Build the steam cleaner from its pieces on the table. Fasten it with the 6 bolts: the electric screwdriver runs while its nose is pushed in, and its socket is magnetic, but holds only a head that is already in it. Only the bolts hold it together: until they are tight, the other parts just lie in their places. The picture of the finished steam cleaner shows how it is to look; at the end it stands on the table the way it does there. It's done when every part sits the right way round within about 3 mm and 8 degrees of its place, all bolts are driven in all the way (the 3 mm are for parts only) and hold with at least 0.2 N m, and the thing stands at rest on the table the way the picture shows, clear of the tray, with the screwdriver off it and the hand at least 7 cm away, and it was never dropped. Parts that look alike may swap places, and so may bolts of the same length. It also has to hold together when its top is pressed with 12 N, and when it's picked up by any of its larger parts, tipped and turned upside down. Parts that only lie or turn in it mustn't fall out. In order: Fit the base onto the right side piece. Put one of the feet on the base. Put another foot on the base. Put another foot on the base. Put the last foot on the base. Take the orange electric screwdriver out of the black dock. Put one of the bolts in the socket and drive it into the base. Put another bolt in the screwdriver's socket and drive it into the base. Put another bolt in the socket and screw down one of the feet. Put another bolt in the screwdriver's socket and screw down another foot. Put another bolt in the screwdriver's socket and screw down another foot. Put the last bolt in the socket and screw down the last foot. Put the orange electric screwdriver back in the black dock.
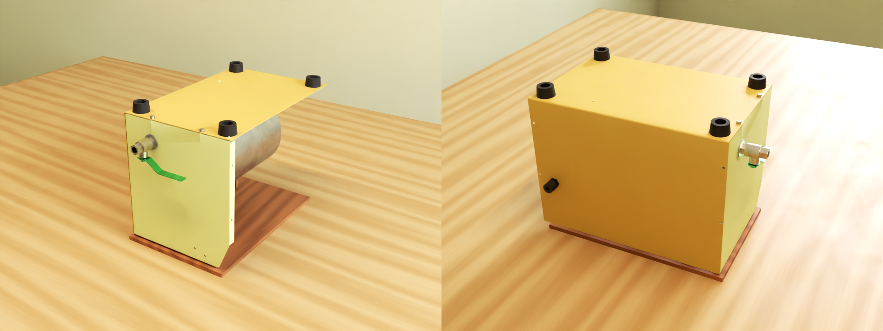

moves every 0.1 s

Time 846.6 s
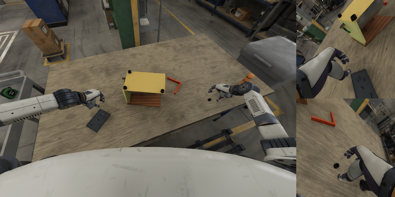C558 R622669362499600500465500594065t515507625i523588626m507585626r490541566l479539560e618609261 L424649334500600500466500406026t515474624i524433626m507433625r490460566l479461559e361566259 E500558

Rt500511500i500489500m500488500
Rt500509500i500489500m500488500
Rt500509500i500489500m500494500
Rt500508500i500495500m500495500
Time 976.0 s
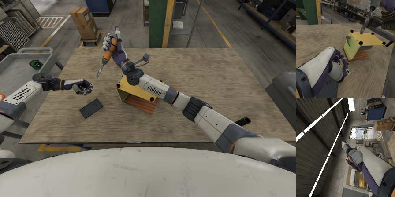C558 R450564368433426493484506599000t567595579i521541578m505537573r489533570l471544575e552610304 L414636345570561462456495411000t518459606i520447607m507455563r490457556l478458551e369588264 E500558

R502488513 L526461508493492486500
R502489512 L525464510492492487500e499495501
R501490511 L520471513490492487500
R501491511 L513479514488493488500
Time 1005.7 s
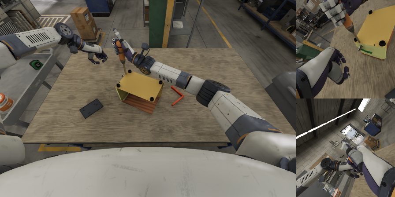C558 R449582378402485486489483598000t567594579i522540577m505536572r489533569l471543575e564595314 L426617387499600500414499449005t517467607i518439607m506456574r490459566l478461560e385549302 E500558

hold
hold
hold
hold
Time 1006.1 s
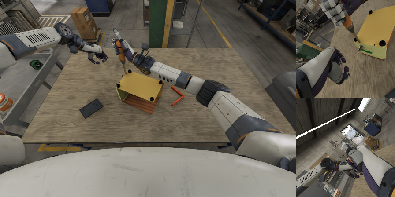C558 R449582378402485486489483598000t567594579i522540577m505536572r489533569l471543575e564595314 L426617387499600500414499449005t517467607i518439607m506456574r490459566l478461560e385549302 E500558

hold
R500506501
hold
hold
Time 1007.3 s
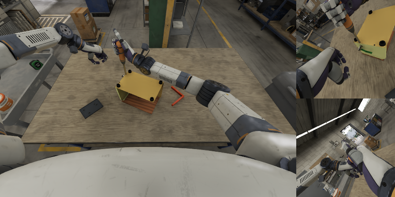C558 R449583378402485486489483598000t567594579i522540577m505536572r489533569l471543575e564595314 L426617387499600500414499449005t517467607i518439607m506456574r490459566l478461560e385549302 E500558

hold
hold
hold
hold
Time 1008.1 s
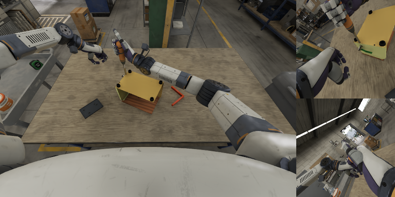C558 R449583378402485486489483598000t567594579i522540577m505535572r489532569l472543575e564595314 L426617387499600500414499449005t517467607i518439607m506456574r490459566l478461560e385549302 E500558

hold
hold
hold
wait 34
R500502501 L498504499
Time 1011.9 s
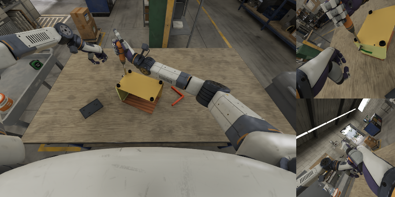C558 R449583378402485486489483598000t567594579i522540577m505535572r489532569l472543575e564595314 L426617387499600500414499449005t517467607i518439607m506456574r490459566l478461560e385549302 E500558

R500494501 L494513495
R500484501 L487525490500499500500
R500473498498500503500 L481535484500498499500
R499466492498500505500 L478539479501498499500t500499500
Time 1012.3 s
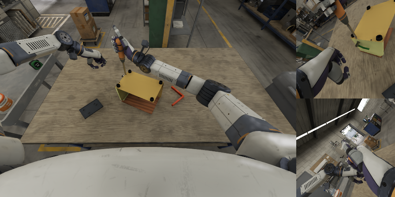C558 R449579378402484487489484598000t567594579i522540576m505535572r489532569l471543575e565595313 L422624384499600500414499449005t517467607i518439607m506456574r490459566l478461560e382553298 E500558

R499475483496499508500 L476540477501498499500e485516483
R498484477495498512500 L475542476500498500500
R498492476494498514500 L475541477500497500500
R498495476494499514500 L474541475i500501500
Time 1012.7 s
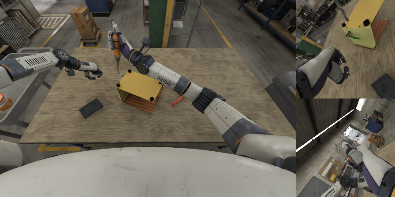C558 R449569370406468486489489599000t567594579i522540576m505535571r489532569l471543575e562604308 L412642374500600500416500445004t517467606i518439607m506456574r490459566l478461560e376560291 E500558

R498498476494499514500r500502494 L474539474501498499500t501497498i501503499m500500498r500500498l500500498
R498500475494498514500 L472538471501497499500t501495497i501505498m500500497r500500497l501500497e489515480
R498503476494498514500e486522475 L470535470501497499500t500501500i500500501m500500501r500500501l501500500
R497506476494498514500 L468533468500497500500i499498501m500500502r500500502
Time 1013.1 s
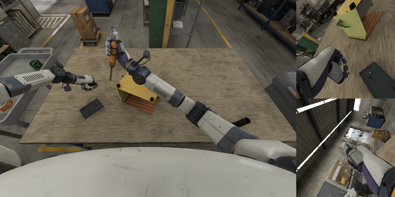C558 R449569361415449488489496599000t567594579i522540576m505535571r489532568l471543574e557616298 L401658363501600501418502443000t518463605i519442607m506456572r490460564l479461558e372567283 E500558

R496511476494498513500 L468533468500497499500t499503502l500500502
R497512477495499513500 L468529469501497499500t500501501e490520473
R498514478496499511500 L468526470501497499500
R498514481496499510500 L471521472
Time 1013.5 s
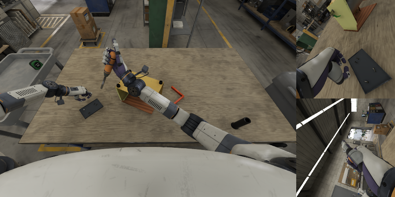C558 R448573352425435492488501599000t567594579i522540576m505535571r489532568l471543574e552624288 L388669351502600502421503439004t517466606i518440608m506456574r490459566l479461560e368574273 E500558

R498512484497498509500 L475516476500498500500e495511481
R498511488497499507500 L480511481500498500500
R499509491498499505500 L483508485500498500500e497508485
R499507493498499504500 L488505490
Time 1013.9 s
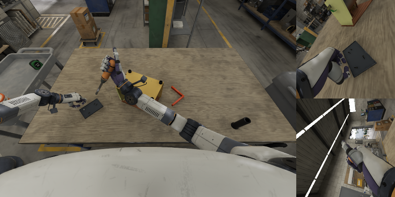C558 R447578347432427493486504599000t567594579i522540576m505535571r489532568l471543574e550627283 L379674343503600502422503437004t518466607i518440608m506456574r490459566l479461560e366577266 E500558

L494504494
hold
hold
hold
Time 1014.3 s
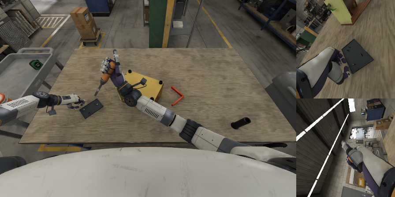C558 R447579346434425494485505599000t567594579i522540576m505535571r489532568l471543574e550627283 L378675341503600502422503437004t518466607i518440608m506456574r490459566l479461560e366578265 E500558

hold
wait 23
L501501499t500501500i500499500
L504506495500498500500
L508512492500497500500e500507492
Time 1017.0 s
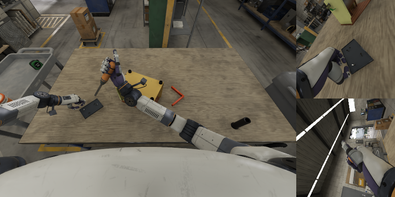C558 R447579346434426494485505599000t567594579i522540576m505535571r489532568l471543574e550627283 L378676341503600502423503436005t518467606i518439608m506456574r490459566l479461560e366578265 E500558

L508516491500497500500
L506516492
L503514496
L501511499
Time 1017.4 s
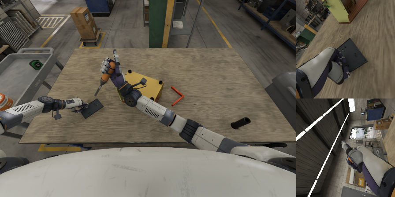C558 R447579346434426493485505599000t567594579i522540576m505535571r489532568l471543574e550627283 L381682338503600502425503434005t517467606i518439608m506456574r490459566l479461560e367582263 E500558

hold
hold
hold
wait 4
L502500501
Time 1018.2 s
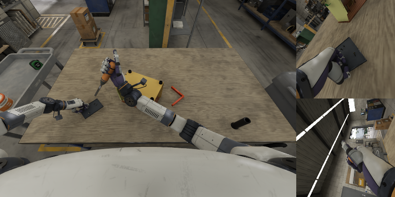C558 R448579346434426494485505599000t567594579i522540576m505535571r489532568l471543574e550627283 L381684338502600502425503434005t517467606i518439608m506456574r490459566l479461560e367583263 E500558

L504500504
L507501506
L507500506
L507500506
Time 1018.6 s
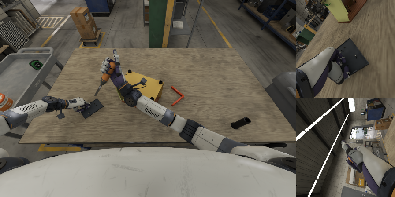C558 R447579346434426494485505599000t567594579i522540576m505535571r489532568l471543574e550627283 L383684340502600502425503434005t517467606i518439608m506456574r490459566l479461560e368584265 E500558

L506500506
L505500504
hold
hold
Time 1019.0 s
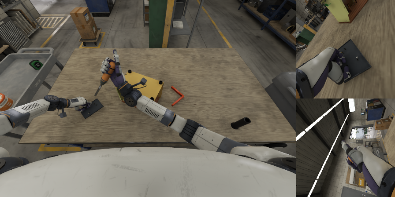C558 R447579346434426494485505599000t567594579i522540576m505535571r489532568l471543574e550627283 L385684341502600502425503434005t517467606i518439608m506456574r490459566l479461560e369584266 E500558

hold
hold
hold
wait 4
L500497500500499500500
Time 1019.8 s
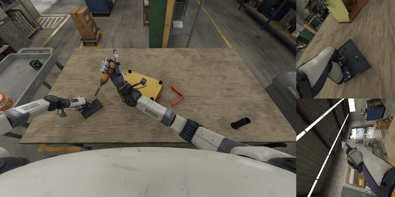C558 R447579346434426494485505599000t567594579i522540576m505535571r489532568l471543574e550627283 L385684341502600502425503434005t517467606i518439608m506456574r490459566l479461560e369584266 E500558

L499491501500496500500
L497487501500492500500
L495488500500488500500
L494491500500484500500t500499499i500501499
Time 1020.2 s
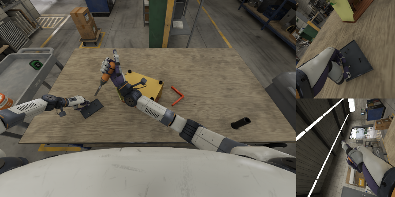C558 R448579346434426494485505599000t567594579i522540576m505535571r489532568l471543574e550627283 L384681342502600502430503429005t517467606i518439608m506456574r490459566l479461560e366581263 E500558

L493493500501482500500t500496498i500504498m500500498r500500498l500500498
L493493500501482500500t501494498i501505498m500500497r500500497l500500497
L493494500500483500500m500500497r500500497l501500497
L495494501500484500500t500502502i500498502m500500502r500500502l500500502
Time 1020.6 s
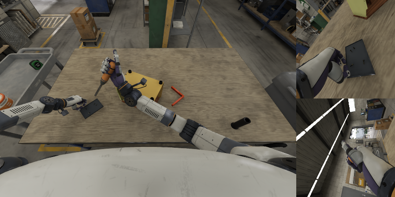C558 R448579346434426493485505599000t567594579i522540576m505535571r489532568l471543574e550627283 L381678342502600503448504414000t518463605i519442606m506456572r490459564l479461558e364576260 E500558

L496495501500487500500i499497502m500500502r500500502l500500502
L496496500500489500500m500500502r500500502
L497497500500492500500m500500501r500500501
L498498500500494500500
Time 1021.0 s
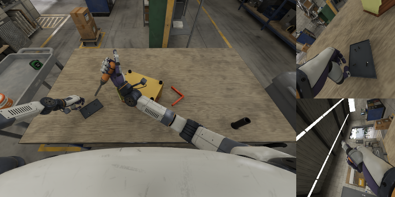C558 R448579346434426494485505599000t567594579i522540576m505535571r489532568l471543574e550627283 L379676342501600503466504406003t518466607i518440608m506456574r490460566l479461559e363573260 E500558

hold
hold
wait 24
L501500500
L503504499500503500500
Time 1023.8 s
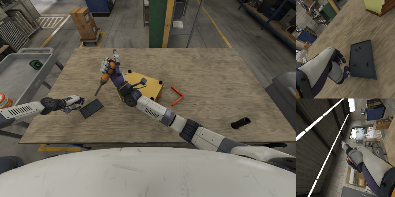C558 R447579346434426494485505599000t567594579i522540576m505535571r489532568l471543574e550627283 L379676342501600503468504405003t518466607i518440608m506456574r490460566l479461559e363572260 E500558

L506508498500506500500
L508511497500508500500
L509511498500508500500t500501499i500499500
L506512497500507500500
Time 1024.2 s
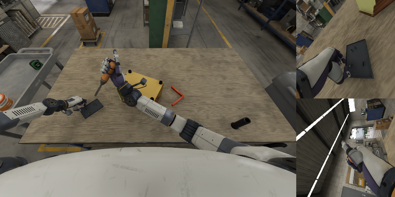C558 R447579346434426494485505599000t567594579i522540576m505535571r489532568l471543574e550627283 L382680341501600503459503409003t518466607i518440608m506456574r490460566l479461559e364576260 E500558

L505513497500505500500
L502512498
L502510499
L500506500
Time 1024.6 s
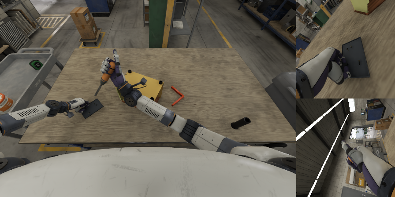C558 R448579346434426494485505599000t567594579i522540576m505535571r489532568l471543574e550627283 L383684341502600503455503411004t518467606i518439608m506456574r490460566l479461559e366581260 E500558

hold
Lt500500501
L500501499
hold
hold
Lt499501501
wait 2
L500502500i500501500
Lt500499500
Lt500497499i500503499m500500498r500500498l500500499
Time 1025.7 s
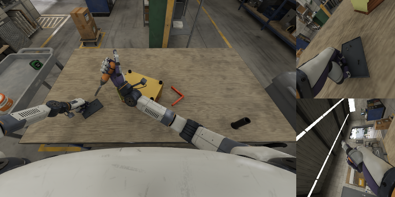C558 R447579346434425493485505599000t567594579i522540576m505535571r489532568l471543574e550627283 L383685341501600503455503411003t517466606i518440608m506456574r490460566l479461559e365581261 E500558

Lt501494498i501505498m500500497r500500497l500500497
Li501505498m500500497l501500497
Lm500500497r500500497
Lt500498499i500503499m500500497r500500497l501499498
